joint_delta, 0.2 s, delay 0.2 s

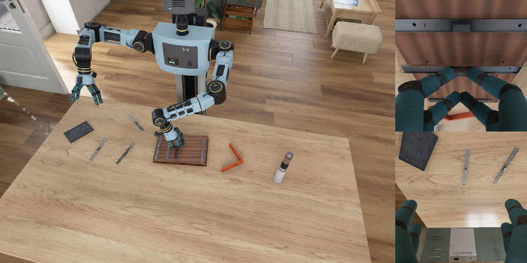R joints -4 97 17 115 90 -74 -62, 485 -395 285, 47 0 -88, 0 100 0, 112, tips 19 -66 131, 19 66 131, -19 66 131, -19 -66 131. L joints 79 7 -96 68 74 -101 70, 495 81 66, -5 40 -91, -99 -14 0, 13, tips 19 15 130, 19 -15 130, -19 -7 130, -19 5 130. Torso joints 659. Base. Camera 1273 364 1166, -62 -15 -77, -22 97 -1

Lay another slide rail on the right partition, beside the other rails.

Rt500500500i500500500m500500500r500500500 L483506492496487518497487t500495498i500508497m500507497r500492496 B500500500
